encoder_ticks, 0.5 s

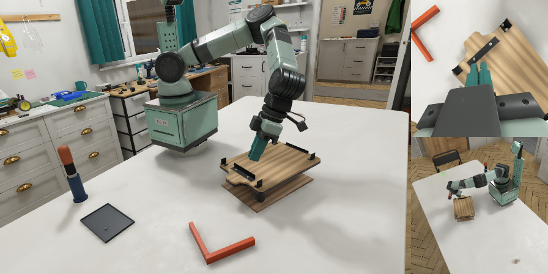R joints -31 68 -64 101 45 61 95, 424 -170 151, -30 -23 -92, -61 79 0, 6. Camera 717 -763 517, -57 71 -41, 80 59 -8
1699,2826,1321,3191,2564,2745,3123,6

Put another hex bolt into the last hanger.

1810,2794,1360,3200,2692,2722,3155,0
